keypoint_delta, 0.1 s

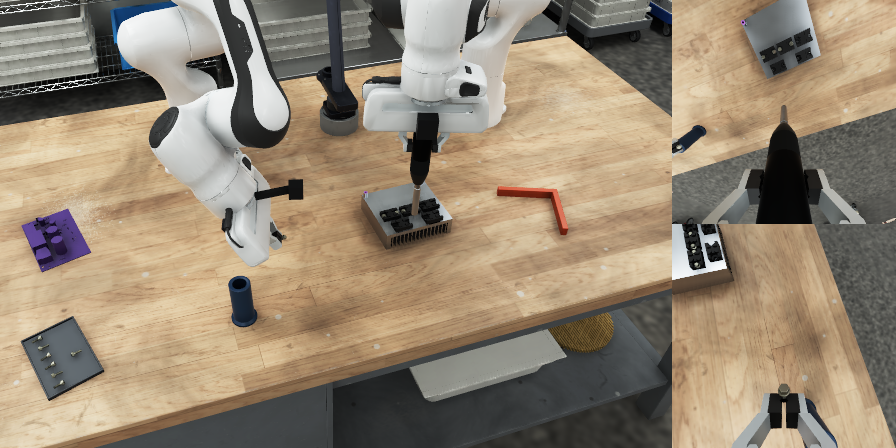R -107 764 791, 55 84 -1, 6 -5 -100, 3. L 146 616 866, 0 100 -1, 100 -1 -4, 34. Camera 917, 0 68 74, 100 0 0

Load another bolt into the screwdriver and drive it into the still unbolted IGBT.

R536518517534473506533473497 L500499500467501502534500499
